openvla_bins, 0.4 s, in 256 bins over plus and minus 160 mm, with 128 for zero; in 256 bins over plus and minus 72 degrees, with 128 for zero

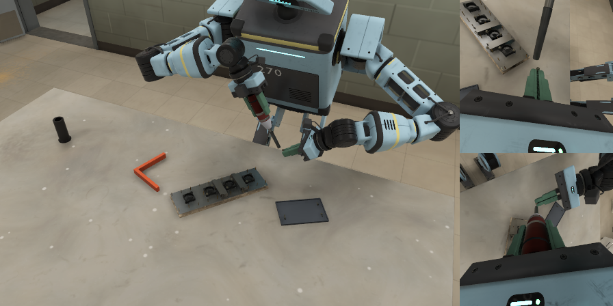R 98 -131 1221, 46 80 40, 71 -5 -71, 36. L 190 -2 1286, -72 27 64, 41 -58 71, 2. Base. Camera 921, 0 -77 -64

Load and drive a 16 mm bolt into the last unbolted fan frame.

128 128 128 128 128 128 62 125 125 128 128 127 129 0 128 128 128
